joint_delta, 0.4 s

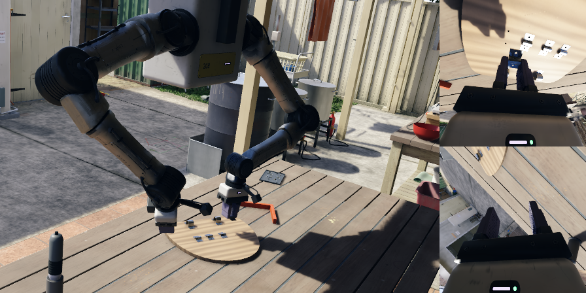R joints 27 80 -80 112 107 -49 -27, 211 -354 218, -31 55 -77, 49 -61 -63, 57. L joints 40 23 -117 107 -153 67 84, 179 56 81, -1 -6 -100, -40 -91 6, 19. Torso joints 569. Base. Camera 885 -1315 801, -47 83 -30, 84 53 13

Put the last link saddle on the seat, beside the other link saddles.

R453629482537409594308500 L502500473486493510464481 B500500500
